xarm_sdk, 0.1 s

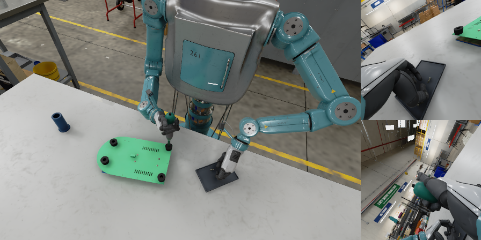R 388 21 978, -17 90 41, 98 18 0, 0, tips 65 96 78, 21 30 75, 5 30 61. L 401 184 767, 5 -27 -96, -98 -18 -1, 4, tips 17 -33 106, 18 -61 108, 6 -43 74. Base. Camera 790 129 1490, -61 -19 -77, -38 92 7
right.set_servo_cartesian([387.5, 20.6, 978.2, 0.1, -65.8, -79.7])
right.set_gripper_position(0)
right.move_thumb(64.6, 96.2, 78.3)
right.move_index(20.8, 30.1, 75.2)
right.move_middle(5.0, 29.6, 61.1)
left.set_servo_cartesian([401.0, 184.5, 766.5, -179.7, -15.7, -80.0])
left.set_gripper_position(33)
left.move_thumb(17.4, -33.3, 106.4)
left.move_index(18.3, -60.6, 108.2)
left.move_middle(6.1, -43.4, 74.3)
base.move(0.0, 0.0, 0.0)

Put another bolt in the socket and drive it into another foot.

right.set_servo_cartesian([387.8, 20.2, 974.9, -0.1, -65.5, -79.5])
right.move_thumb(64.5, 96.0, 80.3)
right.move_index(21.9, 32.8, 65.3)
right.move_middle(5.5, 34.5, 56.9)
left.set_servo_cartesian([401.2, 184.5, 766.4, -179.7, -15.7, -80.0])
left.move_index(18.2, -60.7, 108.2)
left.move_middle(6.5, -43.5, 74.1)
